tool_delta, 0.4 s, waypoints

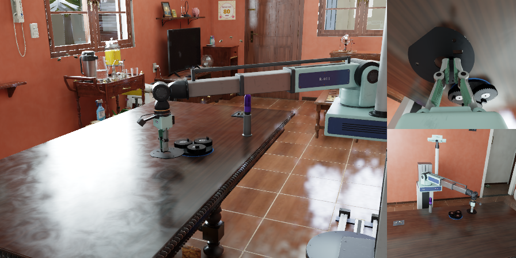R -130 506 1490, 1 100 0, -54 1 84, 8. Base. Camera 578, -1 28 96, 100 2 0

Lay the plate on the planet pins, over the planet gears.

R339579477513495538492 B500500500
